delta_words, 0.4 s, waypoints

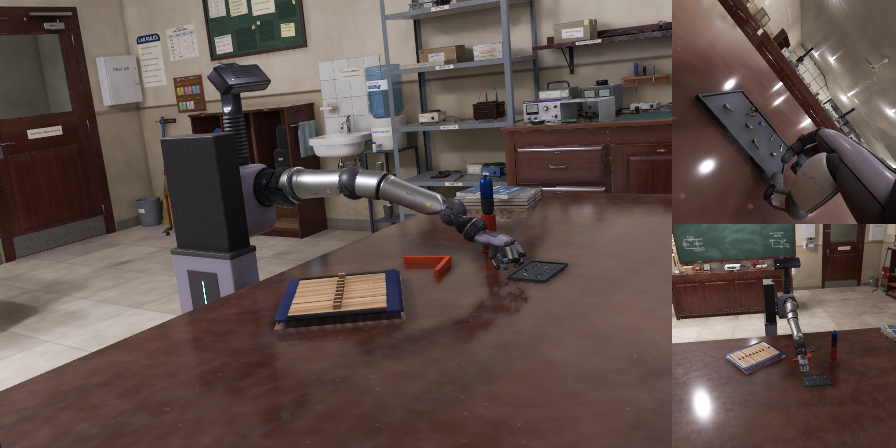R 372 508 1676, 22 96 -17, 76 -28 -59, 7, tips 15 25 90, 15 53 92, 6 36 62, -9 34 56. Base. Camera 526, -2 20 98, 99 11 0

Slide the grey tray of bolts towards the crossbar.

R left 1 down 12 near 1 open 1t500500500i500500500m500500501r500500499 B500500500
